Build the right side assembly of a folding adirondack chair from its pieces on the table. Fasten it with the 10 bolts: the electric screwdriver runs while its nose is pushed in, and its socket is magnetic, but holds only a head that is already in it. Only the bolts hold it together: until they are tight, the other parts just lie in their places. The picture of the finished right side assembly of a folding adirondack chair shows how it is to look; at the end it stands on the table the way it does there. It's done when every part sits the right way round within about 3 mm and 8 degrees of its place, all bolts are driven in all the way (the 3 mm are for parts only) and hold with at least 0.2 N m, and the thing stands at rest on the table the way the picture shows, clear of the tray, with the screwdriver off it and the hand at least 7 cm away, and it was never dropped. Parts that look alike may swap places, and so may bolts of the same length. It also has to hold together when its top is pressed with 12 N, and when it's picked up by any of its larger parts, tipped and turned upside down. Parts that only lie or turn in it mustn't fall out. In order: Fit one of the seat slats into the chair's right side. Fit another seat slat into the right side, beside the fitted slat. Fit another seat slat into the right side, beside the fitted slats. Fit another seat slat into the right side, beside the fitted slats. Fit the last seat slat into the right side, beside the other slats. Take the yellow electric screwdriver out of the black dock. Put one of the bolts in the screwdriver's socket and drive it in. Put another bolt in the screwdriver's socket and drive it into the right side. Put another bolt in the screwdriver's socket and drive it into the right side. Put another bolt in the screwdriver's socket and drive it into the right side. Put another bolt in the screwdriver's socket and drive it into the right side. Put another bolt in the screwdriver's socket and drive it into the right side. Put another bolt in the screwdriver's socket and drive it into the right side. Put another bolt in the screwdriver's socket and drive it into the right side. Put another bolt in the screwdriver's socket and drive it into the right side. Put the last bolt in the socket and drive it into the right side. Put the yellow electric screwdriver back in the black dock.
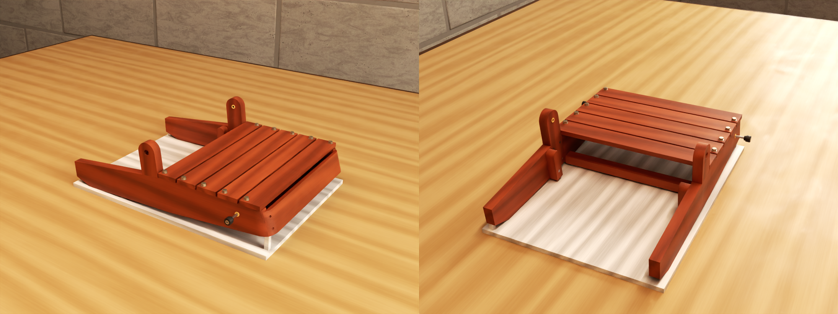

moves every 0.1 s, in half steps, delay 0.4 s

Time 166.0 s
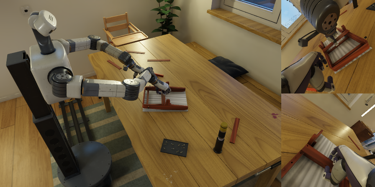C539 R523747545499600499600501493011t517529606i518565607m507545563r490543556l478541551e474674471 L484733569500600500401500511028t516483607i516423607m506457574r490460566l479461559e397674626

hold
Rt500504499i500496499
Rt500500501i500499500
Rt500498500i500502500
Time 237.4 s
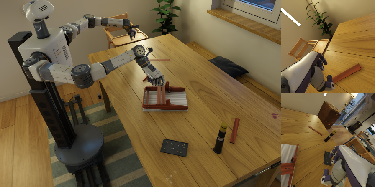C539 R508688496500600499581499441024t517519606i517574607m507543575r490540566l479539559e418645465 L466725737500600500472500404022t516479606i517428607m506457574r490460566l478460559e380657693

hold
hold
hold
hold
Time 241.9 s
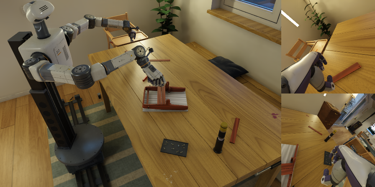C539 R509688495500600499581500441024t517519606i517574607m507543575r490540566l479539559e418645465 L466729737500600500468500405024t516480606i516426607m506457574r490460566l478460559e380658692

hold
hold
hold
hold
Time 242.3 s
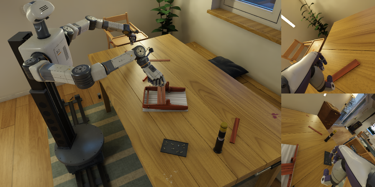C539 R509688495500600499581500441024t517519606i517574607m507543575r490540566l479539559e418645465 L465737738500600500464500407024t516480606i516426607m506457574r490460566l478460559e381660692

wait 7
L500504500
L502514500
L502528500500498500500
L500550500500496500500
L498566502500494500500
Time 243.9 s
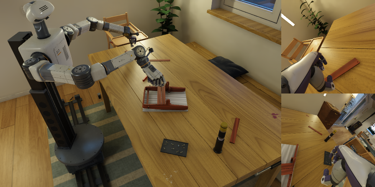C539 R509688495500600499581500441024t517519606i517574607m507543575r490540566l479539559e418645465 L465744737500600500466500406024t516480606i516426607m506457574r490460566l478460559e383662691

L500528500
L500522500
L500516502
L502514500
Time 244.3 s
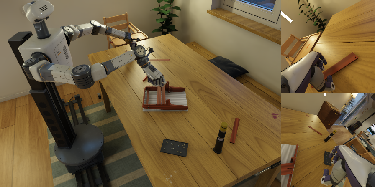C539 R509688495500600499581500441024t517519606i517574607m507543575r490540566l479539559e418645465 L465757738500600500468500405024t516480606i516426607m506457574r490460566l478460559e388669687

L500512500
L498508500500498500500
L498506500
L498506500t500500501
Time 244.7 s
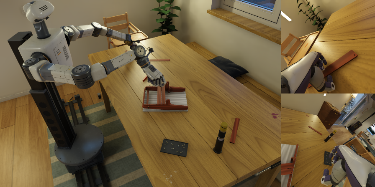C539 R509688495500600499581500441024t517519606i517574607m507543575r490540566l479539559e418645465 L466761738500600500468500405024t516480606i516426607m506457574r490460566l478460559e390672685

L498506500
Lt501501500i500499501
hold
Lt501501500
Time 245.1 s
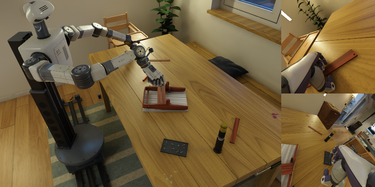C539 R509688495500600499581500441024t517519606i517574607m507543575r490540566l479539559e418645465 L466762738500600500469500405024t516480606i516426607m506457574r490460566l478460559e391673684

Li499499502
hold
Lt500496500i500503501
L498508500t499498500i500502500
L498510498t500495499i501506499m500500497r500500497l501500498
Lt500495499i501506499
Lt500493499i501507499m500500497r500500497l501500497
Lt500492499i501506499m500500497r500500497
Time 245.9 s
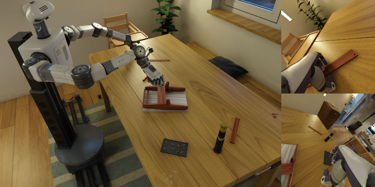C539 R509688495500600499581500441024t517519606i517574607m507543575r490540566l479539559e418645465 L465762738500600500469500405022t517479606i517427607m506457574r490460566l478460559e391673684

L500506502t501493499i501506499m500500497l500500498
Lt501493499m500500497r500500497l500500498
Li501505499m500500497r500500497l500500498
Lt501492499i501506499m500500497l500499498
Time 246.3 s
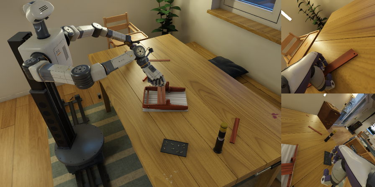C539 R509688495500600499581500441024t517519606i517574607m507543575r490540566l479539559e418645465 L465762737500600500469500405015t517475605i518434606m506457571r490460563l479460556e391674684

Lm500500497r500499498l500499498
Lm500500497r500499498l500499498
Lm500499498l500499498
Li500507497r500499499
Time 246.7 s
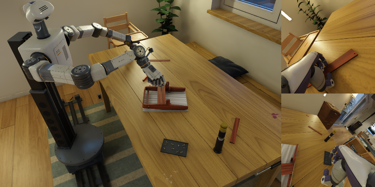C539 R509688495500600499581500441024t517519606i517574607m507543575r490540566l479539559e418645465 L465762737500600500469500405012t517473605i518435606m506456567r490460559l479460554e391673684

Lm500499499l500499499
Lr500499499
Lr499499499
Lr499499499
Lr499498499
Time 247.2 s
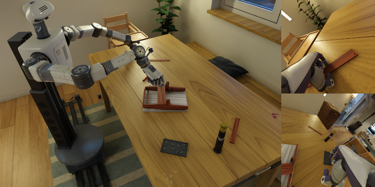C539 R509688495500600500581500441024t517519606i517574607m507543575r490540566l479539559e418645465 L465762737500600500469500405012t517472606i518435607m506456563r490459557l478459551e391673684

R501502504502502502500 L500506502
R499504506505502503500 L500502502r500499500
R494510511511506504500 L500496502
R489514516515510508500 L500486502
R483520519522514512500 L502474502t500492497i501508498
R478526524529518515500 L502464500t500491496
R474530527533520517500 L503462491
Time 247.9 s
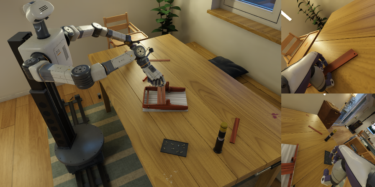C539 R509688496499600501580501440024t517519606i517574607m507543575r490540566l479539559e418645466 L465762737500600500468500405012t517472606i518435607m506455563r489457556l478458551e391673685

R474532529533520517500 L501462482496500501500i502508496e488470514
R474532529533520517500 L504464463490500502500
R473530531533520515500 L502468443487498504500
R470532529533520517500 L505472420481498505500
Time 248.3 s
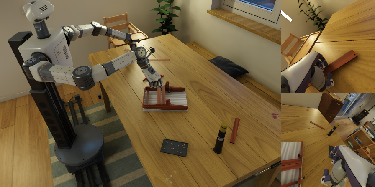C539 R505692500493598516574516434024t517519606i517574607m507543575r490540566l479539559e419648466 L465758738500600500469500405012t517472607i518435607m506455563r490457556l478458551e389671686

R472532529533518517500 L508476405477496506500
R474534527533518517500 L509480397475496506500
R476534528533520517500 L508480391475496508500
R474536527533520517500 L506478391475496508500
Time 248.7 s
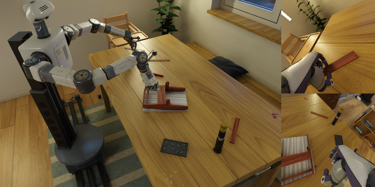C539 R500698507486591539561539431024t517519606i517574607m507543575r490540566l479539559e418653465 L466751731499600495469495405012t517472607i518435607m506455563r490457556l478458551e386665689

R474534527533520515500 L506478391475496508500
R472534527533520515500e483538481 L506480391473496507500
R472532529535520516500 L506478391473498507500
R472534529533520517500 L506478393475498506500e515496493
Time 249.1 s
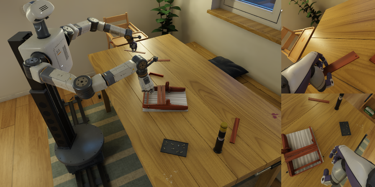C539 R494704513483578561546561435024t517519606i517574607m507543575r490540566l479539559e416661463 L467746710495598479472479406012t517472607i518435607m506455563r490457556l478458551e385663690

R470536529533518517500 L506478393475496508500
R472534527533518517500 L506478393475496508500
R472536529535520516500 L506478393473496507500t501491496i501508497
R473534533535520516500 L504476394473498507500
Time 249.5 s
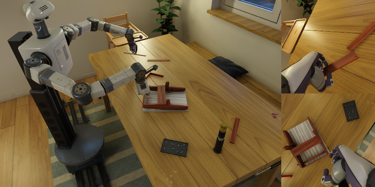C539 R489710520486560579530579446024t517519606i517574607m507543575r490540566l479539559e413668459 L468742688492592463476462411012t517472607i518435607m506455563r490457556l478458551e386662689

R471534533533520517500 L502478394475498506500
R471532531533520515500 L503478396475496508500e524502488
R471534531533520515500 L504480394475496506500
R472534529531518515500 L506480393475496506500
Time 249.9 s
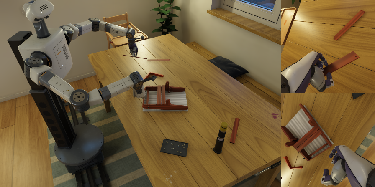C539 R484716526491538592514592463024t517519606i517574607m507543575r490540566l479539559e408678457 L469737667489584448480446418012t517472607i518435607m506455563r490457556l478458551e390663688

R476528526527516514500 L508480389475498506500
R481520519520512509500 L510478391475496508500
R488514514513508506500 L510476391475496508500
R495508507509504503500 L508476393475496506500
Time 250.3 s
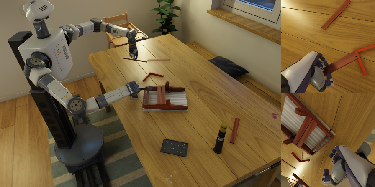C539 R478722533502516599500599484024t517519606i517574607m507543575r490540566l479539559e401689455 L470732645487574434485432428012t517472606i518435608m506455563r490457556l478458551e394664685

L508478391475498506500e534512472
Re501496496 L506480391475496506500
L508480391475496506500
L506480391475496506500
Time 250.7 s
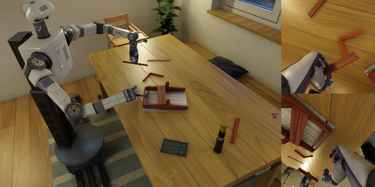C539 R475726537510502599492600499024t517519606i517574607m507543575r490540566l479539559e396696455 L472727623485561422490421440012t517472606i518435608m506455563r490457556l478458551e401667680

L505480396475496506500
L505480396475496506500
L505482396475496506500
L506484393475496506500
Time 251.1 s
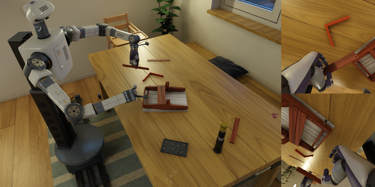C539 R475726538511500599492600501024t517519606i517574607m507543575r490540566l479539559e396696455 L473722600485546412495411454012t517472606i518435608m506455563r490457556l478458551e407670674

L506482391475496506500
L506480391475496506500e530522448
L504478390475496506500
L504482402479496506500
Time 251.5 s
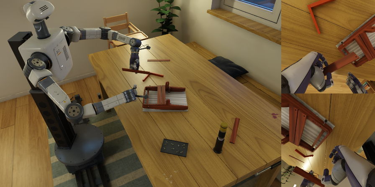C539 R475726538511500599492600501024t517519606i517574607m507543575r490540566l479539559e396696455 L474718579486529406500405470012t517472606i518435608m506455563r490457556l478458551e414675666

L504486414481496505500
L505490436484498503500
L503492457490498502500
L502494477
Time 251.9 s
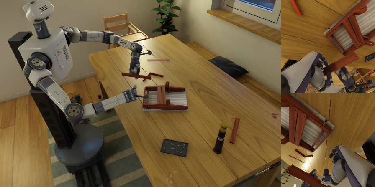C539 R475726538510500599492600501024t517519606i517574607m507543575r490540566l479539559e396696455 L475713557487512402505401487012t517472606i518435608m506455563r490457556l478458551e420680656

L501496492498498500500
hold
Lt502492496
hold
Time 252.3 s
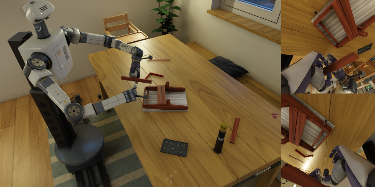C539 R475726538510500599492600501024t517519606i517574607m507543575r490540566l479539559e396696455 L476710543488501401508400498012t517472606i518435608m506455563r490457556l478458551e423684647

hold
hold
Lt500493497i500507497
Lt500495498i500505498m500500501r500500501l501501501
